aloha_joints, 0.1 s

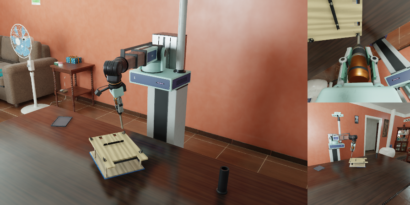R joints -19 94 127 127 1 -109 -131, 665 216 249, -26 -7 -96, -47 -87 18, 34. Torso joints 690. Base. Camera 1729 1131 792, -78 -52 -35, -56 83 3
[-0.331, 1.639, 0.127, 0.127, 0.023, -1.905, -2.294, 0.36, 0.690, 0.000, 0.000, 0.000]

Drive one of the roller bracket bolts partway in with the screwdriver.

[-0.336, 1.618, 0.121, 0.121, 0.012, -1.867, -2.296, 0.00, 0.690, 0.000, 0.000, 0.000]
